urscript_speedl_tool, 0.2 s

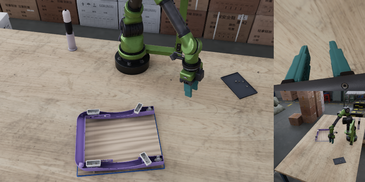R 219 858 851, 12 99 -2, 58 -6 81, 37. Camera 961, 0 71 70, 100 0 0

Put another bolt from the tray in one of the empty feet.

speedl(in_tool([-0.130, 0.179, 0.027, -0.04, -0.10, 0.24]), a=5)
rq_move(164)
